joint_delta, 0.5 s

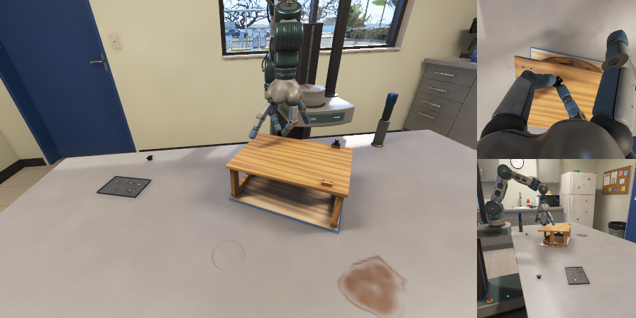R joints 87 -76 16 104 0 60 -35, 433 -239 172, 0 0 -100, 92 40 0, 10, tips 0 -15 158, 111 0 148, 0 15 158, -111 0 148. Torso joints 550. Base. Camera 1072 -433 448, -86 7 -51, 10 99 -4

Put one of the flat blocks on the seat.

R525578462517500522813490t500504498i500500500m500494497r500500500 B500500500
